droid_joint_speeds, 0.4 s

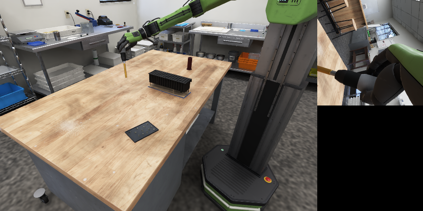R joints -13 68 70 1 31, 493 -669 326, 45 -57 -69, 89 27 36, 26, tips 16 25 124, 24 67 125, 6 65 125, -10 43 56. Torso joints 882. Base. Camera 1001 279 606, -54 -65 -54, -77 64 0

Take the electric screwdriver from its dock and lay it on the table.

[0.01, -0.01, -0.01, 0.01, -0.01, 0.89, 0.000, 0.000, 0.000, 0.000, 0.000, 0.000, 0.000, 0.000, 0.000, 0.000, 0.000, 0.000, -0.080, 0.000, 0.000, 0.000]
